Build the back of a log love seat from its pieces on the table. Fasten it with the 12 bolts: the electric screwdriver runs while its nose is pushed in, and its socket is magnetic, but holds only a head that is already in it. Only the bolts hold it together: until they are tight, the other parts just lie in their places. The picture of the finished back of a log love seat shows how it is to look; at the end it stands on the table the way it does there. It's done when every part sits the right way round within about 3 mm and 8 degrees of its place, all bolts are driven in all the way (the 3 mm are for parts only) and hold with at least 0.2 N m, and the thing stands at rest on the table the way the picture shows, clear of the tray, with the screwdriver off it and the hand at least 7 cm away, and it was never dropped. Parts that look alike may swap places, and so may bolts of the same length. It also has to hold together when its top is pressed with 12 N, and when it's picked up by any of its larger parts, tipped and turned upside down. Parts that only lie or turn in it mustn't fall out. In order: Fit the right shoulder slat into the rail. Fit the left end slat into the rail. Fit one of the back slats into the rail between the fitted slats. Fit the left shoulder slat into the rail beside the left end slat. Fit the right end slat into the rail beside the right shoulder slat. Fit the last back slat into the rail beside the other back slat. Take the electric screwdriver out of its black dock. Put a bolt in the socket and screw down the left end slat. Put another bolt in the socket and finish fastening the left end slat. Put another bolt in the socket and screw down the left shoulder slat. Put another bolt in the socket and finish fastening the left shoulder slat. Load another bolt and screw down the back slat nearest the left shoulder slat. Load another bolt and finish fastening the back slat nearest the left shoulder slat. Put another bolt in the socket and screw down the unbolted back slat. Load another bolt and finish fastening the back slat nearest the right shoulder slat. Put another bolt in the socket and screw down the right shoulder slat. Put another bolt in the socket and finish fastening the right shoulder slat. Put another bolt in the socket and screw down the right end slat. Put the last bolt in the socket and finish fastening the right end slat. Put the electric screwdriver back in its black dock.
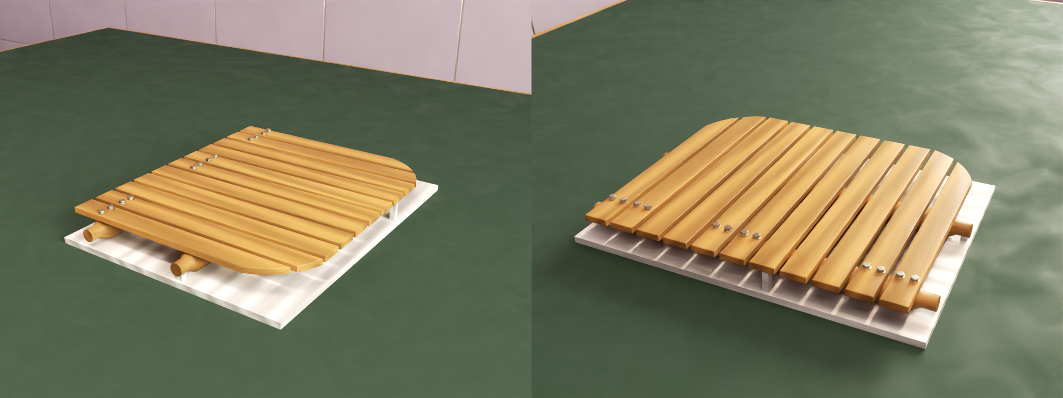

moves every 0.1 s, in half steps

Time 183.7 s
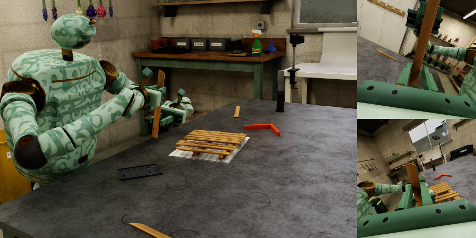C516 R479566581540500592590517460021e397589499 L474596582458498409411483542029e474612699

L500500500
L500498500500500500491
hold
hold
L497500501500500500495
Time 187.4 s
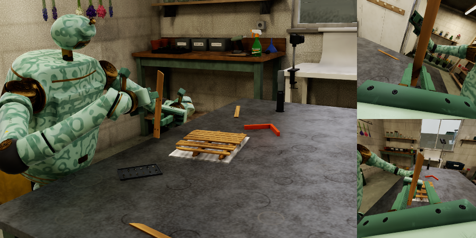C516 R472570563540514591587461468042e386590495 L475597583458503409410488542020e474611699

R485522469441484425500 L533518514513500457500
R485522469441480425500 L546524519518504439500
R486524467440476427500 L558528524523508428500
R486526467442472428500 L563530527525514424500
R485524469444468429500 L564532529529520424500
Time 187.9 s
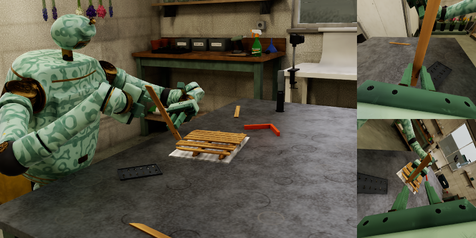C516 R468576555538535586542411518042e385592495 L489604588464541416419531550020e481600699

R485524469443464431500 L566530530531524425500
R485524469443460431500 L565530532531530428500
R485522471443456433500 L565528535532534431500
R483522470445452434500e510510506 L567528536535540435500
R483522470446450437500 L567526536537544438500
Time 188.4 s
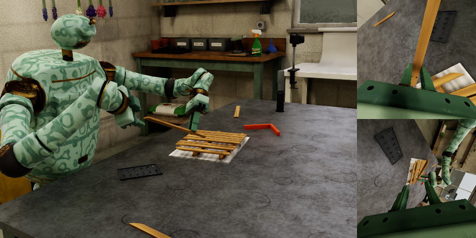C516 R464582547534554577472428563042e386593496 L507612597480580443468550580020e487588692

R485524469447446440500 L566524533541548443500
R485522469447444440500 L566522533543552448500
R485522469449440444500 L565520535544554454500
R484522468451436445500 L564520536546554459500
R484520468452434447500e511508509 L554516531541546468500
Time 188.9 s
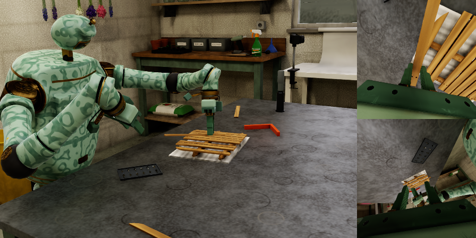C516 R460588538529570565415488551042e388595497 L525617606501599483526516595020e491579679

R484520468452432450500 L540512523533536478500
R483520470452430455500 L526508515521524487500
R484520468454428456500e494484490 L512506507512512495500
R484520468456424459500e485470482 L503502502505506498500
R485520466457422462500e480466482 L498500499501502498500
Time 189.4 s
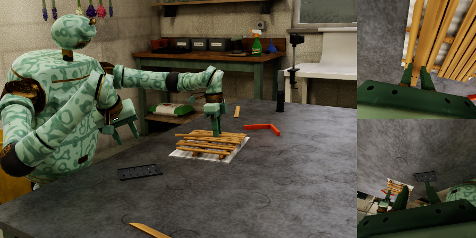C516 R456594530522584550407534484042e388593496 L530619609507600497542500591020e491577673

R484520468458418465500e482468483
R484520468460416468500e483472486
R485520466463416472500e485474487
R483518465462414474500e484470488
R482520467464412478500e484472488
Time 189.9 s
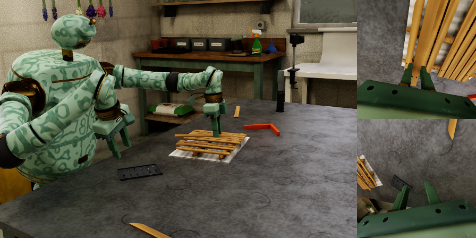C516 R452600521514594532459535416042e384586493 L530619609508600496541500591020e491578673

R485518466467410481500e486476492
R483520465469410485500e488480493
R481518464470408488500e488480493
R482518462470406492500e490480494 L499498502
R486516464472406496500
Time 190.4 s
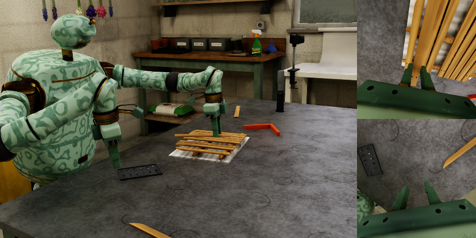C516 R448605511505599514540510409042e380580491 L530619609508600496541500591020e491577673

R486514467476412498500
R485514473481422501500e498504499
R489512480485440503500
R492506486489462503500e497492498
R495502493495480502500
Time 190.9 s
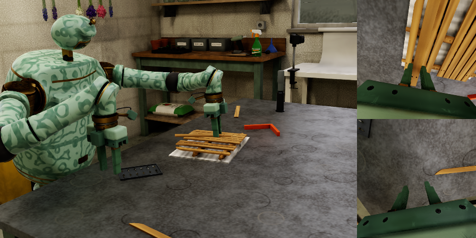C516 R446608505500600501582501442042e380580491 L530619609508600496541500591020e491577673

R498500496497492501500
hold
hold
hold
hold
R499498502
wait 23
L497506501
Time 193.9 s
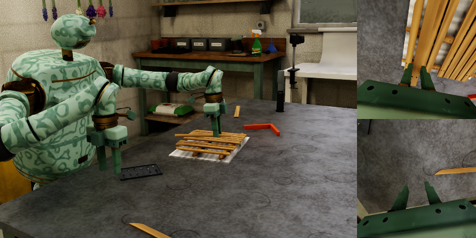C516 R446608505500600500583500444042e380580491 L530619609508600496541500591020e491577673

L497516501
L500530500
L500540500497500501500
L498542499
L498538503
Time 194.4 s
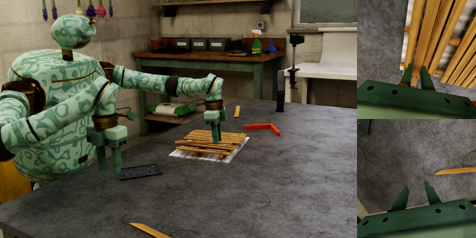C516 R446608505500600500583500444042e380580491 L530627609507600495541502591020e490582674

L499528502
L499518502
L497510501
L498508503
L499504502
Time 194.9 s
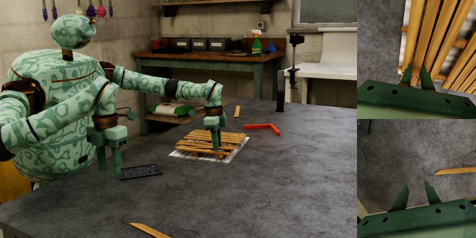C516 R446608505500600500583500444042e380580491 L530632609507600495541502591020e490585674

hold
hold
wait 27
L497500501500500500514
hold
hold
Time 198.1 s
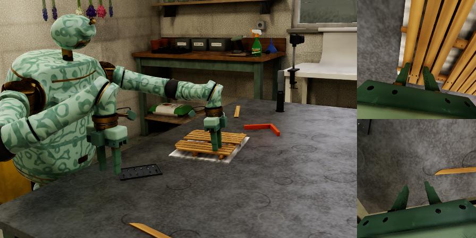C516 R446608505500600500583500444042e380580491 L530632609507600495541502591034e490585674

L499498502498500499493
hold
L500498500
hold
hold
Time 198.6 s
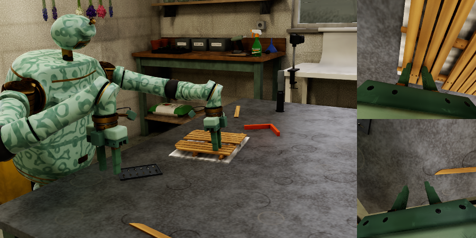C516 R446608505500600500583500444042e380580491 L530632609507600494541502591027e490586675

hold
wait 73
R505500496500506500500 L499490502
R514504487499514497504 L499478502
R531510474495530493500 L497458505
R544516458493546489500 L495442513502500501500e508460514
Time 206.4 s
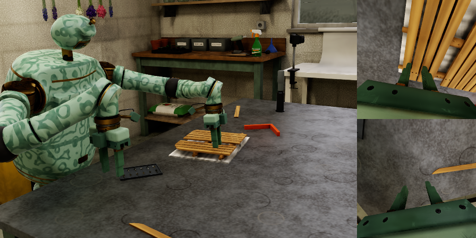C516 R449609502502600499576498435046e382581491 L530628609507600494541502591027e490583675

R559520444492564486500 L489436531
R570522434492574482500 L483444550502500504500
R578522432494580478500 L475456573
R578522432495580476503 L470466589503500506500
R577520429496580475500 L467474599
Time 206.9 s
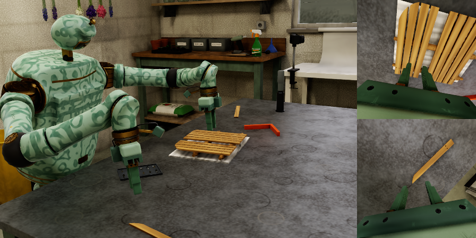C516 R467615486512599490521487403049e392587496 L525615624506600496541501591027e491575690

R578520427498580471495 L464480599503500506500
R578520427500578468500 L464480599503500506500
R578520427500576468500 L464480599505500507500
R570518434502570469500 L467480591
R560518442502560471500 L472484578504500505500
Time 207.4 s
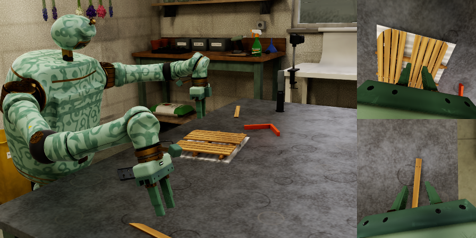C516 R486621468525594479452493413044e407587503 L516610648502600498541501591027e483571712

R544512456501544478500 L478488554
R527506472500528484500 L487492532502500504500
R515502486499514490500 L494496515
L497498505
hold
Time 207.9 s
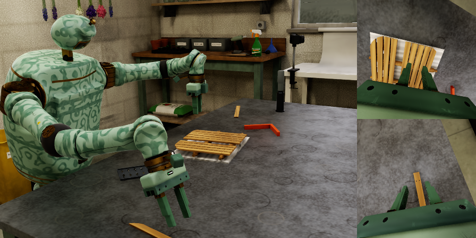C516 R493623461530591473433501426044e413584507 L514608656500600500541500591027e480569719

hold
hold
hold
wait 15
R497500501500502500496
R497506501
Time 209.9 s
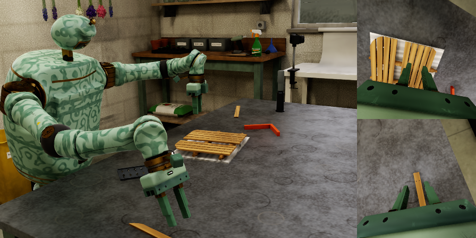C516 R493623461530591473432501427040e412585507 L514608656500600500541500591027e480569718

R497516501500500500496
R495532502500500500500
R495546502500500500497
R495552502500502500500
R497548501
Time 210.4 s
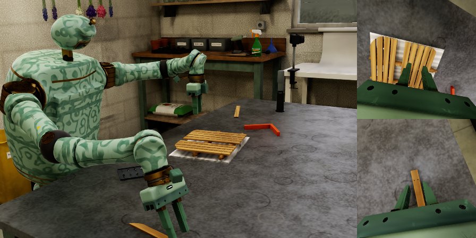C516 R492634461530591473432500427033e411589507 L514608656500600500541500591027e480569718

R497540501
R497530501
R497518501
R499510502
hold
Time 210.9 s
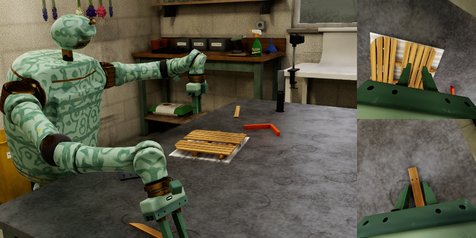C516 R492639461530591472432501427033e411592508 L514608656500600500541500591027e480569718

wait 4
R499502502
R499496502
R497494501500500500485
hold
hold
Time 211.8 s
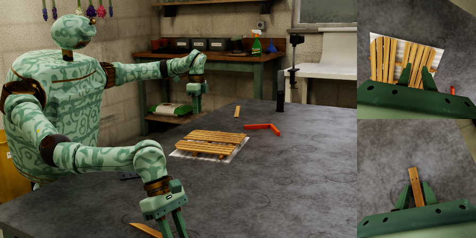C516 R492639461530591472432500427033e410592508 L514608656500600500541500591027e480569718

hold
hold
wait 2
R500498500500500500496
hold
hold
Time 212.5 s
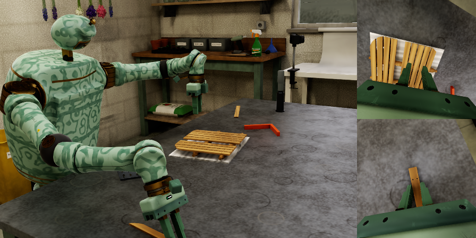C516 R492639461530591472432500427020e410592508 L514608656500600500541500591027e480569718

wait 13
R499496502
R499486502
R499472502
R502450505
R500438516500498500500
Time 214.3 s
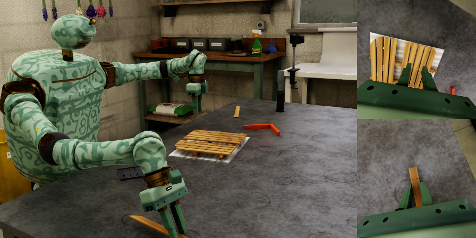C516 R492631462530591472432500427020e410590507 L514608656500600500541500591027e480569718

R499438538500496500500
R498452561500494500500
R497472583500492500500
R497486599501492498500
R498494605503490499500
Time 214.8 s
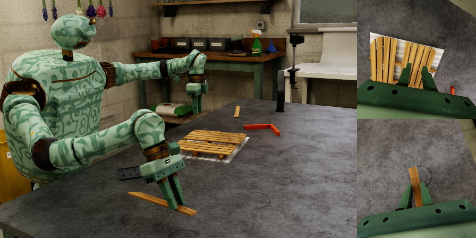C516 R492622481533590473436501423020e406593505 L514608656500600500541500591027e480569718

R499496607502490501500
R498496609500490500500
R495494610500490500500
R495494610501490498500
R497496611501490498500
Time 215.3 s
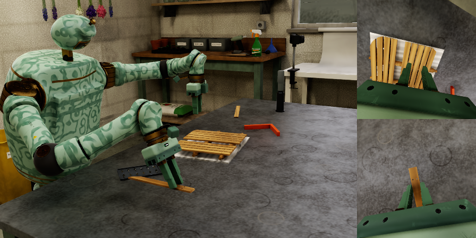C516 R491621509537590476443501418020e405598507 L514608656500600500541500591027e480569718

R498496609500490500500
R499496607500490500500
R499496607501488498500
R499496607501488498500
R498494605498490499500
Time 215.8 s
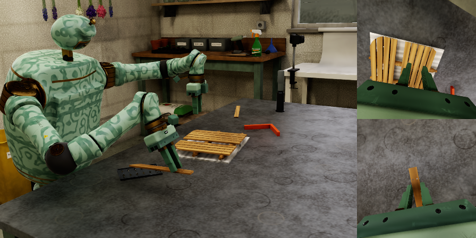C516 R491620536540589479451501413020e411600513 L514608656500600500541500591027e480569718

R497492606498490499500
R494492607499490497500
R493494602501490498500
R493494593499492497500
R495494578498494499500
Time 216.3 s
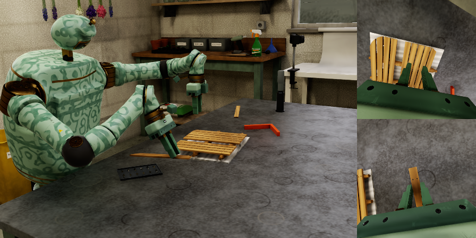C516 R490618562544588481458501409020e421598522 L514608656500600500541500591027e480569718

R496496555500494500500
R498496531
R498498512
hold
hold
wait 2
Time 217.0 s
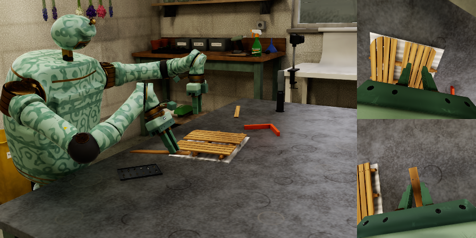C516 R490618568544588482460501408020e424597525 L514608656500600500541500591027e480569718

B500502500
B502509500
B503518500
B505527500
R500500504 B506535500
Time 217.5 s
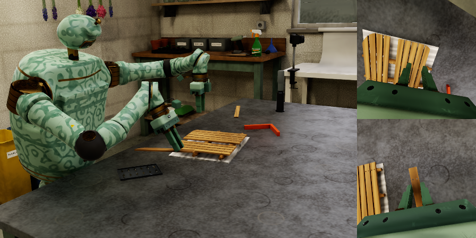C516 R495618575544588482460501408020e428597531 L518608664500600500541500591027e484569724

B508543500
B509550500
B510556500
B511562500
B512566499
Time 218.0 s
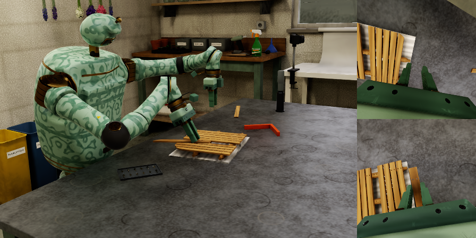C516 R511618598544588482460501408020e443597554 L535608687500600500541500591027e499569747

B513570499
B513572500
B513572500
L497498501 B513572500
B513570500
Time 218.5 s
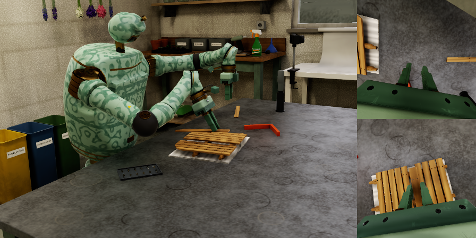C516 R532618629544588482460501408020e464597584 L556608718500600500541500591027e520569777

B512567500
B511562500
R498498499 B511558500
B510551500
B508544500
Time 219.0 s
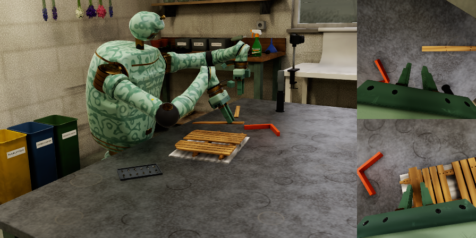C516 R550618655544588482460501408020e483597611 L574609743500600500541501591027e538569803

B506536500
B505527500
B503519500
B502509500
hold
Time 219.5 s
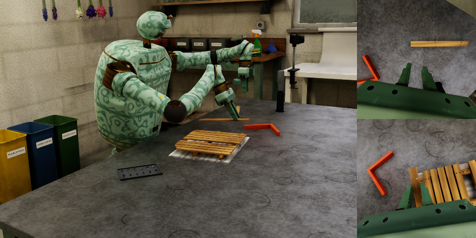C516 R556618664544588482460501408020e490597621 L580608752500600500541501591027e546569814

hold
hold
hold
hold
hold
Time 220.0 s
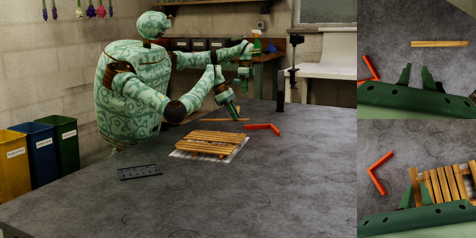C516 R556618663544588482460501408020e490597621 L579608752500600500541500591027e546569814

hold
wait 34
R498506499
R497516498
R493530496
R493538496501502498500
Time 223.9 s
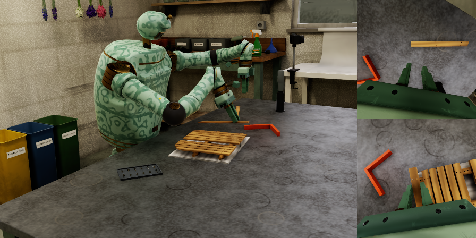C516 R555622663544588482460501408020e489599621 L579608752500600500541500591027e546569814

R493538496
R495534497
R497524498
R499514497498500499500
R498508499
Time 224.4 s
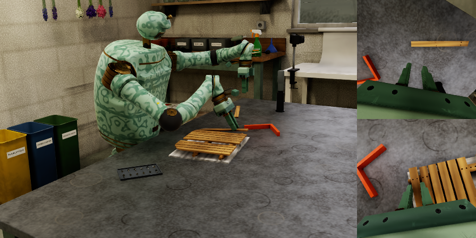C516 R554629662544588482459501409020e485605621 L579608752500600500541500591027e546569814

R498506499
hold
hold
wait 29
R500500500501500498500
hold
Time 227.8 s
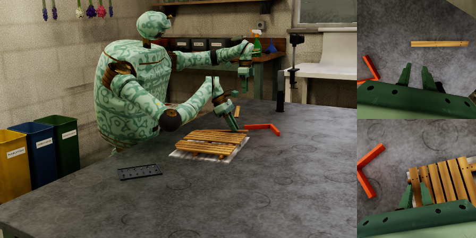C516 R554630662545588482459502409020e485605621 L579608752500600500541500591027e546569814

R499500502499500497500
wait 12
R500498500
hold
hold
hold
hold
hold
hold
